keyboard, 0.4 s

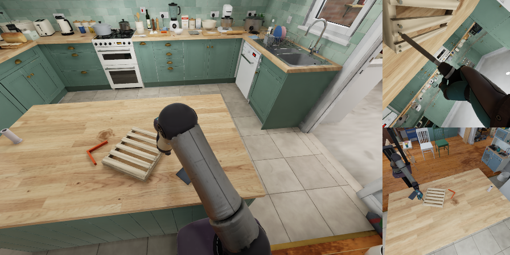R -144 606 665, 39 10 92, -92 14 37, 0, tips 35 64 102, 20 38 67, 5 37 68, -9 33 63, -22 31 60. Base. Camera 807, 0 71 71, 100 0 0

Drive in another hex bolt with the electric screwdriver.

> d1 f3 w1
